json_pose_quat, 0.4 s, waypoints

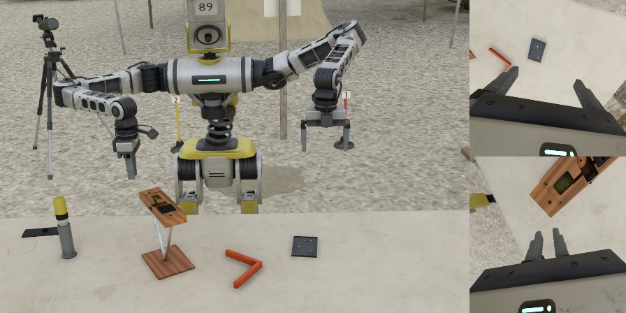R 417 -221 263, 1 1 -100, 100 2 1, 21. L 405 367 332, 0 0 -100, 1 100 0, 110. Base. Camera 1914 204 922, -92 -7 -38, -5 100 -4
{"right": {"position": [0.417, -0.221, 0.263], "rotation": [0.001, 0.698, 0.716, 0.005], "gripper": 0.021}, "left": {"position": [0.405, 0.367, 0.332], "rotation": [0.002, -0.005, -1.000, 0.001], "gripper": 0.110}, "base": [0.000, 0.000, 0.000]}

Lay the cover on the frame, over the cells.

{"right": {"position": [0.366, -0.307, 0.237], "rotation": [0.001, 0.821, 0.571, 0.000], "gripper": 0.026}, "left": {"position": [0.405, 0.366, 0.333]}}
